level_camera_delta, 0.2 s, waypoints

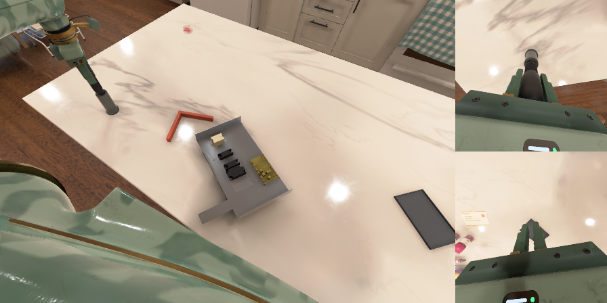R 483 354 5, 0 100 0, -94 0 33, 10. L -440 439 559, -1 100 0, 51 0 -86, 34. Base. Head 28 58. Camera 598, 0 85 53, 100 0 0

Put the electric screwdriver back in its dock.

R500500500 L500505500500500500490 B500500500 E500500
